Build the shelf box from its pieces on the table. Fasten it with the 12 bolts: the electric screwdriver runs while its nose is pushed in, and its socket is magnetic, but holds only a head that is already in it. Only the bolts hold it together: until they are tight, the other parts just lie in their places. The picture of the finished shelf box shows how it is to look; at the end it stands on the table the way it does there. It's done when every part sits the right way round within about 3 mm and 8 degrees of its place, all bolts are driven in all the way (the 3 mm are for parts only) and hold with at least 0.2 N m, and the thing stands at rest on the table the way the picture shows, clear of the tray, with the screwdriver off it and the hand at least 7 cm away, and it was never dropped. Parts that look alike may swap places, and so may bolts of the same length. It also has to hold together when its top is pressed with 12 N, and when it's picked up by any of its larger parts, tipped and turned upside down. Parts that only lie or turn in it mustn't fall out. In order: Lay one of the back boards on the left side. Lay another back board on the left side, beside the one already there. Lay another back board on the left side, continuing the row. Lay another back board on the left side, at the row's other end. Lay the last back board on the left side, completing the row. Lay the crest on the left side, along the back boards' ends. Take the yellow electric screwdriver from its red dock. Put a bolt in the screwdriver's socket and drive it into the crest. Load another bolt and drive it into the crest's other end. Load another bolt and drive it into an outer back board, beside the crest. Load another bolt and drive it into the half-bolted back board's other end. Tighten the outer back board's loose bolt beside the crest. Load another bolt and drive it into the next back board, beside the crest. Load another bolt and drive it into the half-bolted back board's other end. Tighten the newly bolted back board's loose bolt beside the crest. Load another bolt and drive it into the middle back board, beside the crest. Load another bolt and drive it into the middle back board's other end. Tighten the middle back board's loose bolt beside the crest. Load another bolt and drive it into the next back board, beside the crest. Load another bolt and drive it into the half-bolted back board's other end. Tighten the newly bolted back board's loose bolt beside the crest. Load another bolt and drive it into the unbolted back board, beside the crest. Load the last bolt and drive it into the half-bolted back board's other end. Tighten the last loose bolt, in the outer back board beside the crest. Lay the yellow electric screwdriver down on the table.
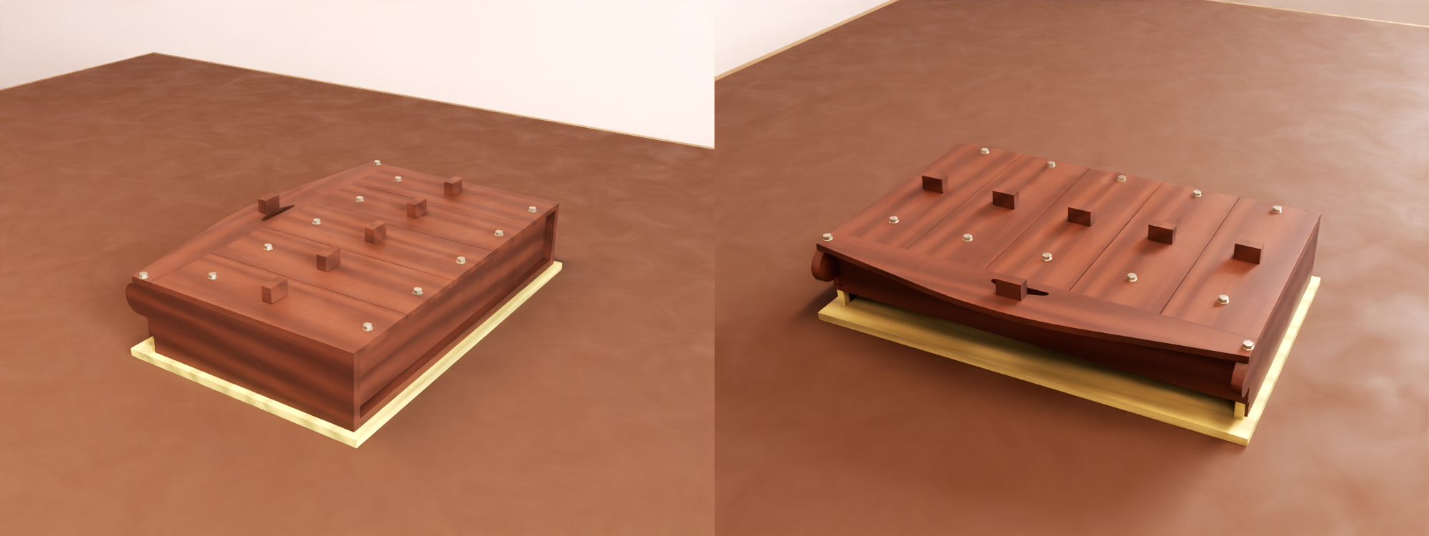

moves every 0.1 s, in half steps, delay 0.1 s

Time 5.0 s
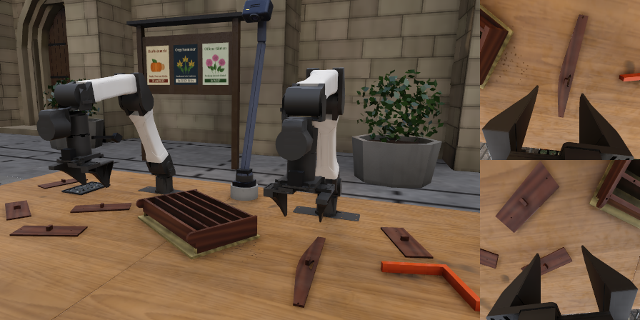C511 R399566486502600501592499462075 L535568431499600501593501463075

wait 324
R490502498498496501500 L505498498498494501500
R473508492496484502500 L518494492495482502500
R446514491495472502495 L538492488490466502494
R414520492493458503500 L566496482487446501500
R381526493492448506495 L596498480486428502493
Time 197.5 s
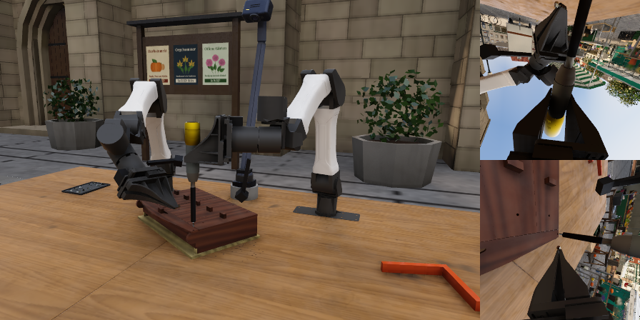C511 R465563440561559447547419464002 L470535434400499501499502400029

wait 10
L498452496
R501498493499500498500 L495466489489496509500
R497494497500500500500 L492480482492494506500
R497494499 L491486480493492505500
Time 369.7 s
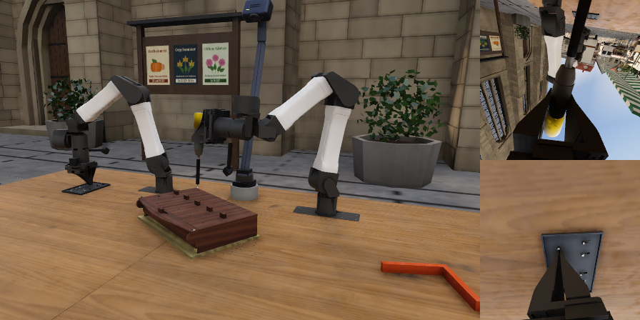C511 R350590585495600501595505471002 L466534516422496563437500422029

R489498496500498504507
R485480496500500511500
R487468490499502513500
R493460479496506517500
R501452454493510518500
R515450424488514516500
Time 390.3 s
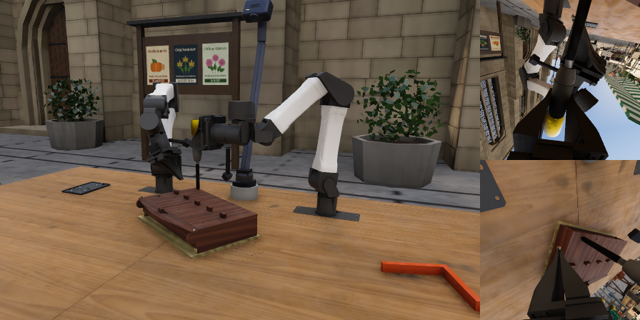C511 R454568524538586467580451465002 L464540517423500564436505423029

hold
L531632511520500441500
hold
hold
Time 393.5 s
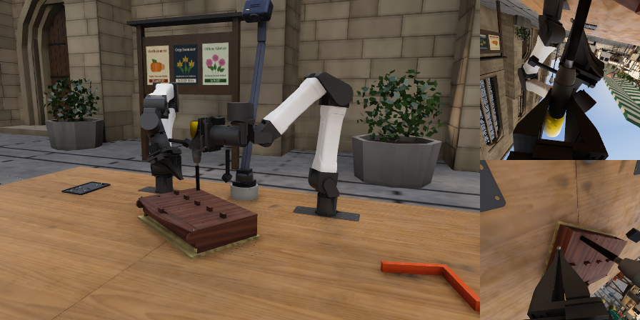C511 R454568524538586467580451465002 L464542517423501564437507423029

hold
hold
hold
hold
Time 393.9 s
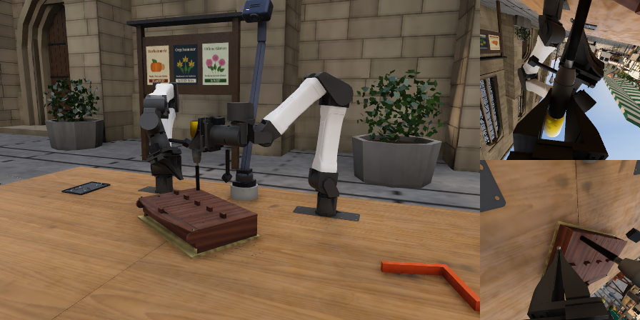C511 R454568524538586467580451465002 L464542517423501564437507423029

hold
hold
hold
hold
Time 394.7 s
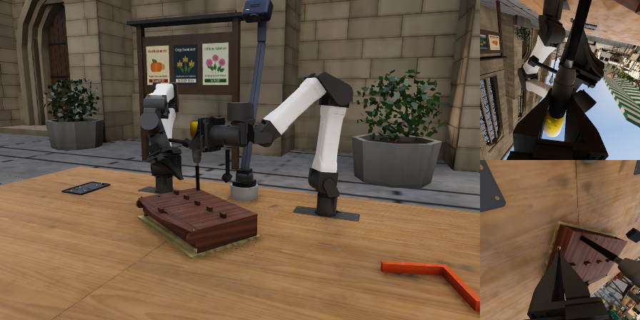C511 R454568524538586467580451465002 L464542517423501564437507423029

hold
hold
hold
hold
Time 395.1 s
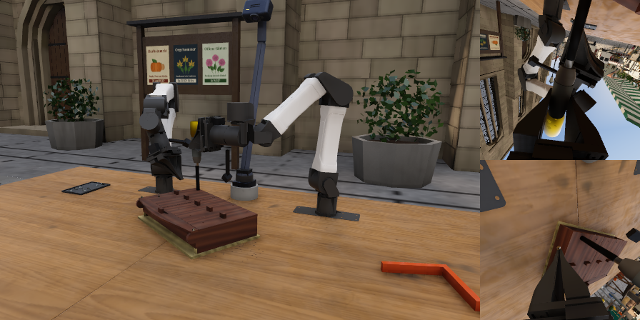C511 R454568524538586467580451465002 L464542517423501564437507423029

L531620511518500446500
L518572505510500467500
L505520502502498490500
L503484501497496508500
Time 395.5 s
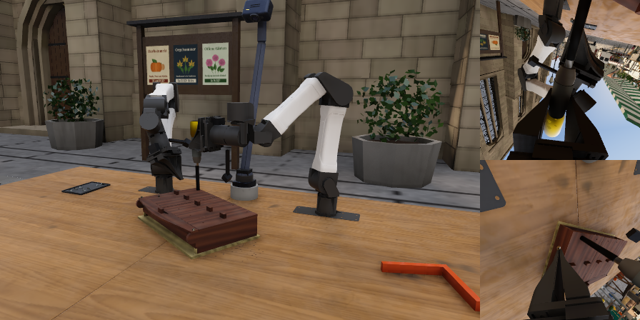C511 R454568524538586467580451465002 L464541517423501563437507423029

L501456502494494520500
L500456500494492520500
L498456501494492520500
L496442500492492526500
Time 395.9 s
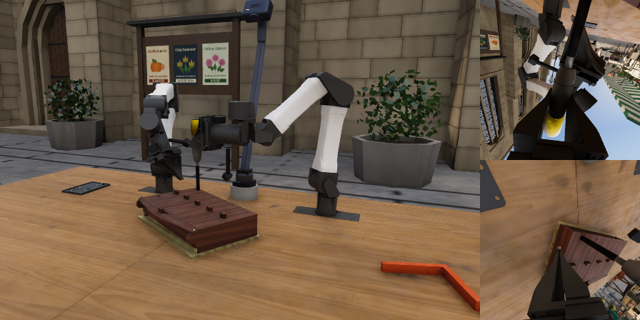C511 R454568524538586467580451465002 L464539517422499563437505422029

L493424499489494531500
L493408499488496538500
L494396501486496543500
L494388501485496546500
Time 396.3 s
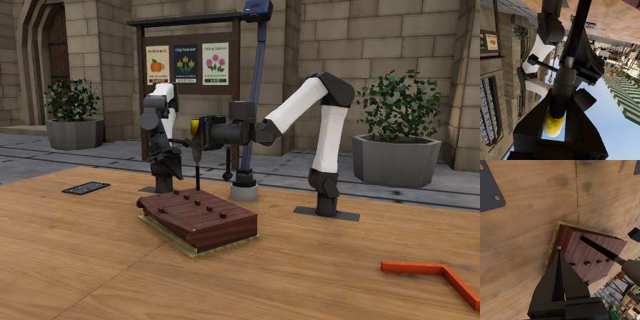C511 R454568524538586467580451465002 L464539516421499562438505421029

L494382501486496548500
L494378501485496550500
L496376500
L496372502484498553500
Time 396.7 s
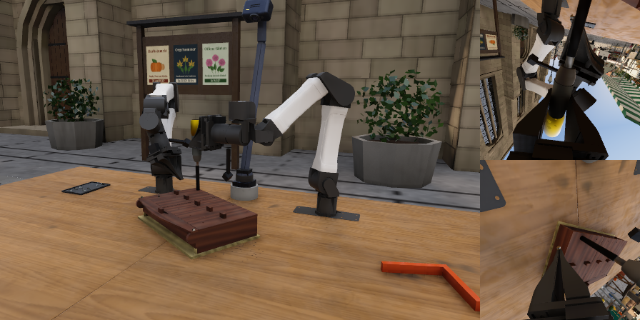C511 R454568524538586467580451465002 L464539516421499561439505421029

L496368502
L496366502483498556500
L496366500
hold
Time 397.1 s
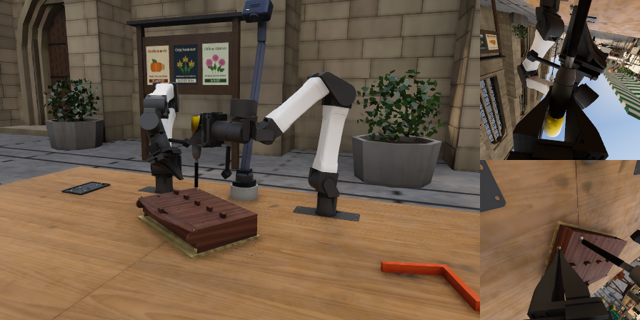C511 R454568524538586467580451465002 L464535516421495561439500421029

L498402501
L506418504489500531500
L514424507491500528500
L522426510491502524500
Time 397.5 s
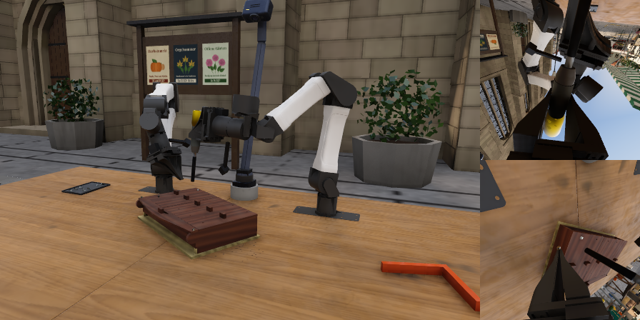C511 R454568524538586467580451465002 L463532516421492561439496421029

L527432512492504521500
L525442511
L519454509
hold
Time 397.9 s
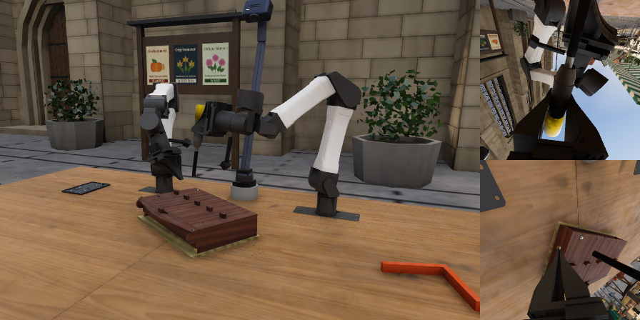C511 R454568524538586467580451465002 L466527517422491562438493422029

hold
hold
hold
hold
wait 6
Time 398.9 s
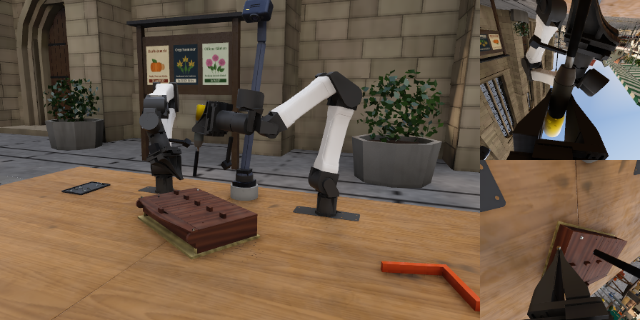C511 R454568524538586467580451465002 L466528517422491562438494422029

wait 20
R498498495498502501500 L505462502
R491492480496510500500 L493458494494500516500
R481488462492520501500 L475454483494498516500
R465486445492534501500 L451454467497496512500
R446484427490546502500 L424454450498494510500
R424484416491560504500 L402460432499492507500
R406482410491568504500 L392468418501488506500
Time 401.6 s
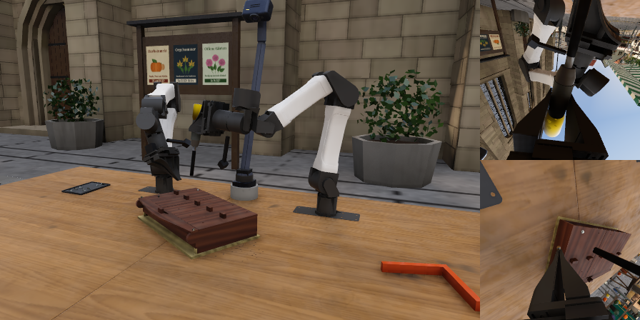C511 R451568521535586464576451457002 L462527515422491562438494422029

R402484416491566504500 L392480412502488504500
R408486429491560504500 L395488411502488504500
R427488447493546503500 L409494418498486505500
R446488461493532503500 L426496426496486506500
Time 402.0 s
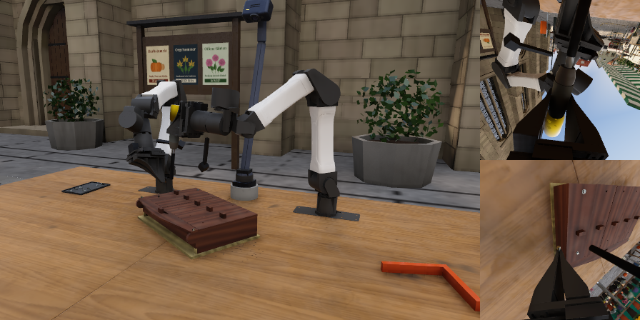C511 R439568512522586454561452437002 L447528504419493558442497418029

R465486470 L447494445495488509500
R476486476495512502500 L463490460495490509500
L472482471
L479474477
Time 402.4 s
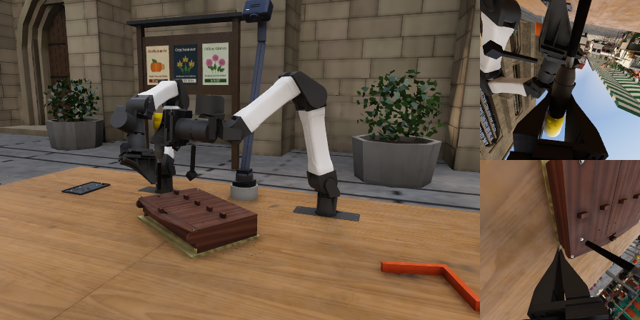C511 R433568509516586452553452430002 L439534497416496554446501416029

hold
hold
hold
hold
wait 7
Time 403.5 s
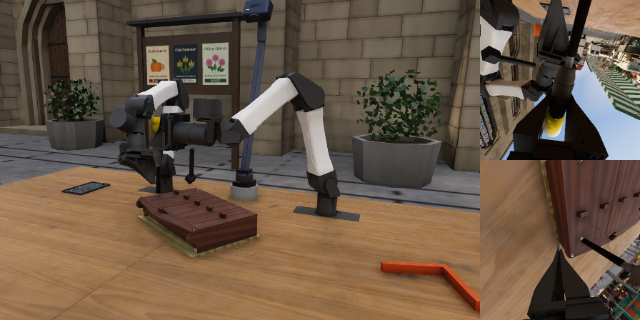C511 R433568509516586452553452430002 L438536496416497554446502416029

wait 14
R491488484 L486458482
R495492489496502502500 L486470489495496513500
R501496497498500501500 L489484496495500509500
R502496499 L488490499497500508500
L488494499
R500498500500500500500 L490496498498500505500
L492498497498500505500
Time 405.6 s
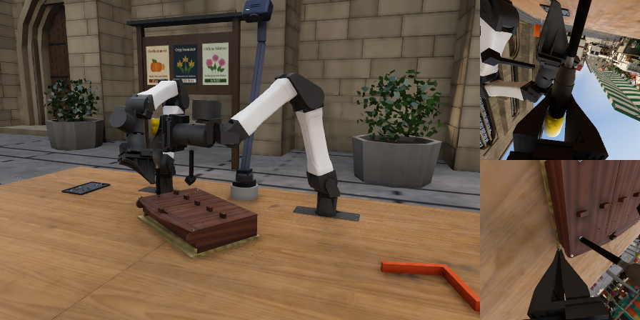C511 R433568509516586452553452430002 L438538497416498554446503416029

L492504497499500503500
L494516496501500497500
L496518491
L497518484501498497500
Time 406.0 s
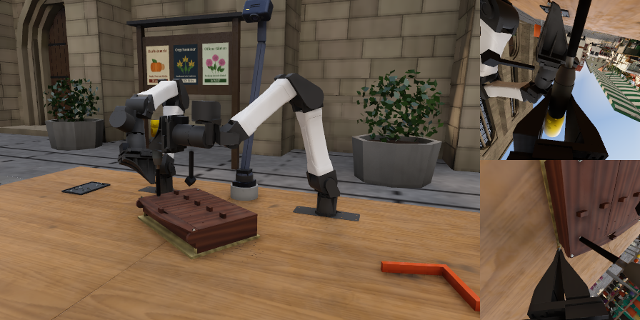C511 R433568509516586452553452430002 L438538497416498554446504416029

L498518481
hold
L498516481
L498516481
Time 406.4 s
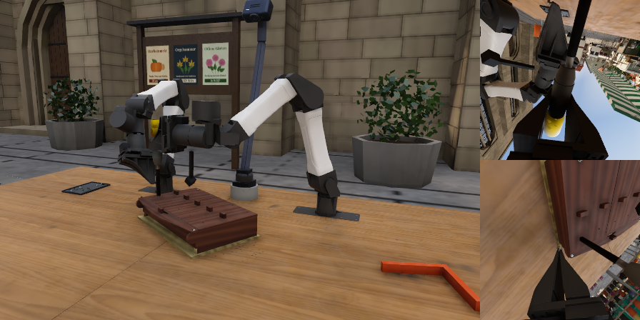C511 R433568509516586452553452430002 L438538496416498554446504416029

hold
hold
hold
hold
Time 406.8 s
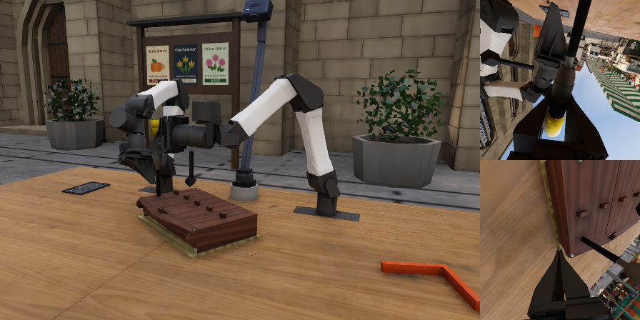C511 R433568509516586452553452430002 L438538495416498554446504416029

hold
hold
hold
hold
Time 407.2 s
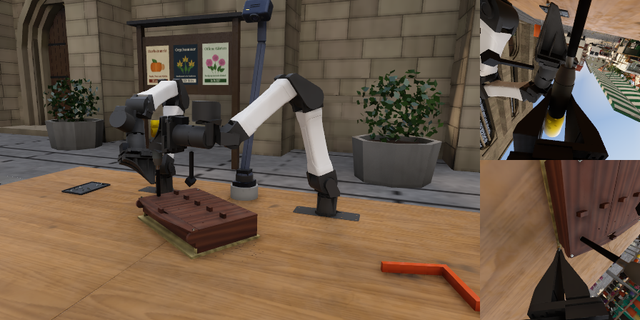C511 R433568509516586452553452430002 L438538495416498554446504416029

hold
hold
hold
hold
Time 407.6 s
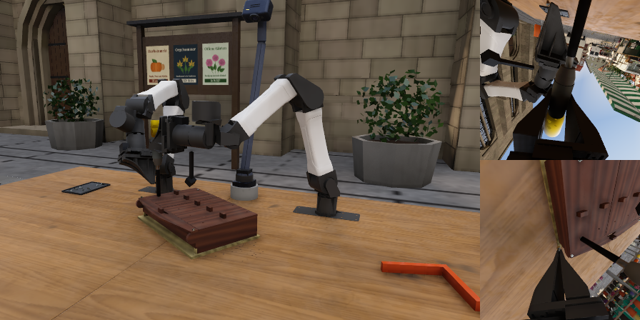C511 R433568509516586452553452430002 L438538495416498554446504416029

hold
hold
hold
hold
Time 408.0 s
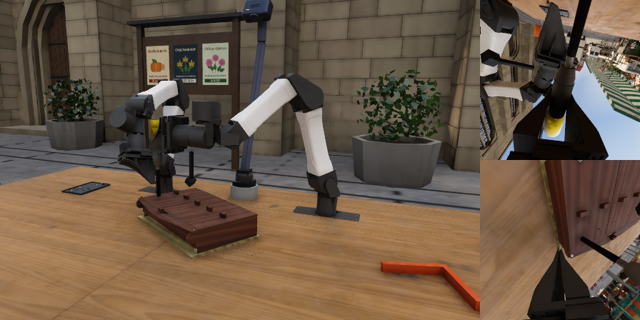C511 R433568509516586452553452430002 L438538495416498554446504416029

hold
L496516486
L495518489499496498500
L497536493502496490500
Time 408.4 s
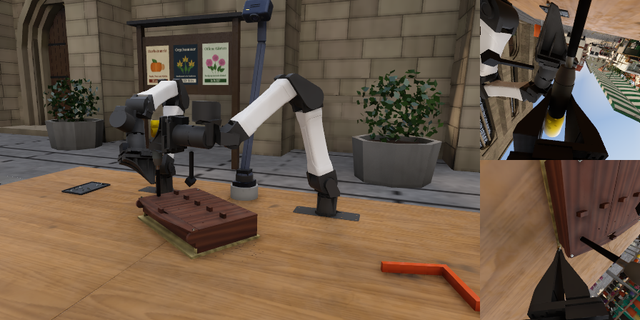C511 R433568509516586452553452430002 L438538495416498554446504416029

L503580497508496474500
L510620502516498458500
L520654511522500445500
L528672514526500436500
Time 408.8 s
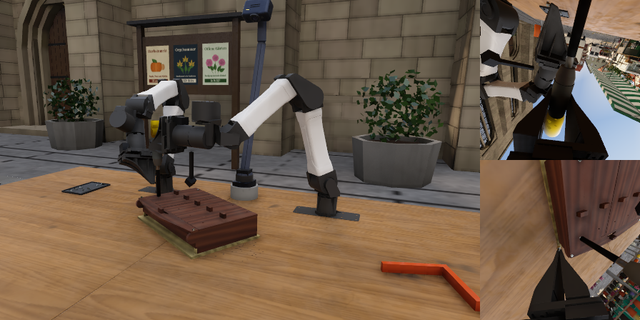C511 R433568509516586452553452430002 L438540496416499554446505416029

L531666515526500436500
hold
L532666512
hold
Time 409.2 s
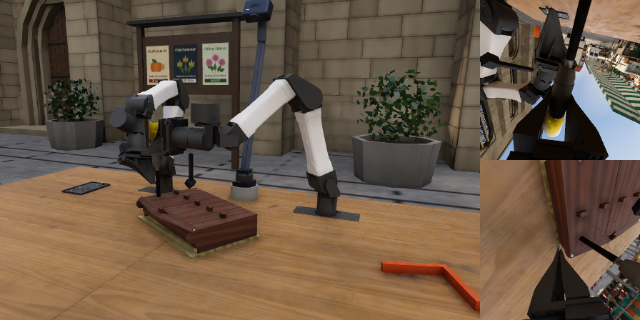C511 R433568509516586452553452430002 L438541496416500554446506416029

L531664511
hold
hold
hold
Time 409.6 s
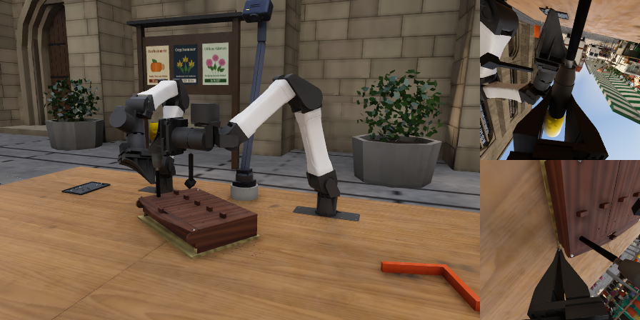C511 R433568509516586452553452430002 L438541496416500554446506416029

hold
L529664511
hold
hold
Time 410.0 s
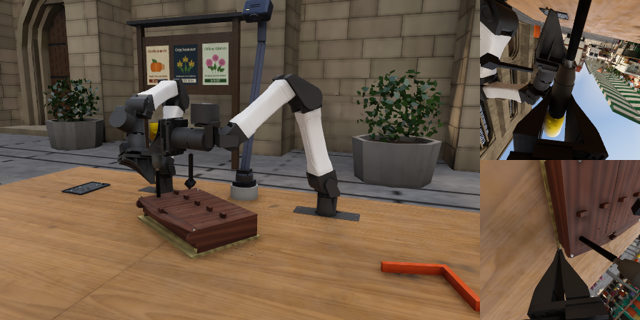C511 R433568509516586452553452430002 L437541496416500554446506416029

hold
L531664511
L531664511527500438500
hold
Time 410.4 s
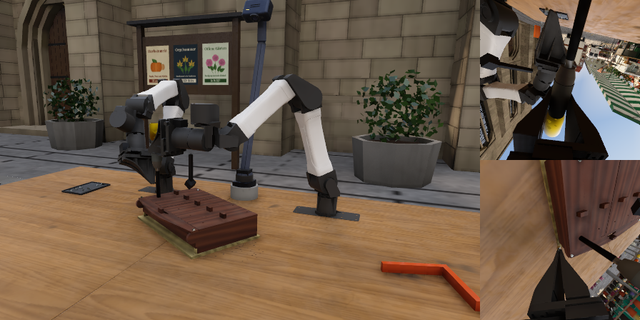C511 R433568509516586452553452430002 L437542496416500554446506416029

hold
hold
hold
L532662512525500439500
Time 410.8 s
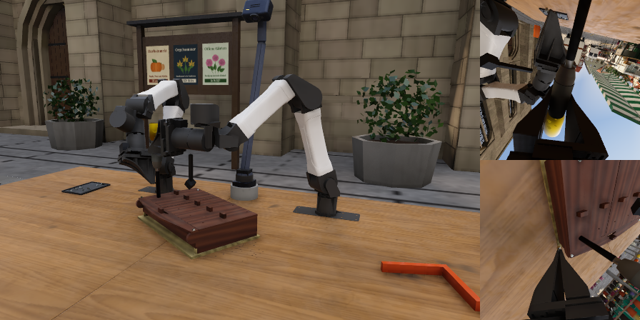C511 R433568509516586452553452430002 L437542496416500554446506416029

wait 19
L522618510517500455500
L508548503507500482500
L504492500499498503500
L505444502495494518500
L505430502490492522500
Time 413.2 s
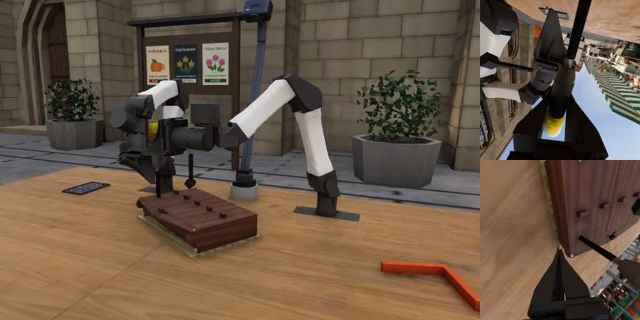C511 R433568509516586452553452430002 L437540496416499554446505416029

L505434502492492521500
L504424500489492525500
L501406497487494530500
L501388497486496537500
